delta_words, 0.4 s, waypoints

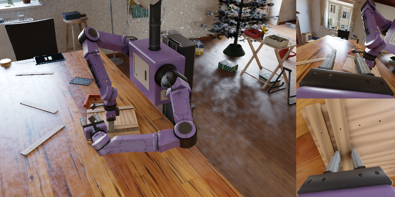R -202 947 1264, -1 100 0, -18 0 98, 36. L -276 770 1094, -44 -1 90, 90 0 44, 58. Base. Camera 987, 0 52 86, 100 0 0

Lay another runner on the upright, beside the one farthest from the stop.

R down 8 near 1 tipleft 1 close 10 L right 0 tipaway 0 B500500500
